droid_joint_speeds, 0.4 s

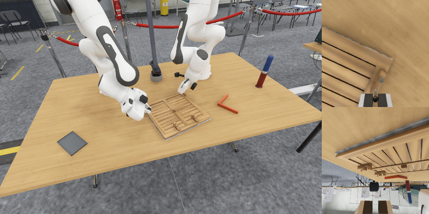R joints -24 16 44 142 94 29 -146, 498 -144 884, 19 71 -68, -97 25 0, 7. L joints 31 5 10 161 48 25 36, 305 135 830, -25 -21 -95, -65 76 0, 6. Camera 1155 -205 1467, -74 14 -65, 23 97 -5

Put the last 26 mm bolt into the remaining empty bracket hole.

[0.00, 0.00, 0.00, 0.00, 0.00, 0.00, 0.00, 0.89, 0.00, 0.10, 0.02, -0.03, 0.09, -0.06, -0.08, 1.00]
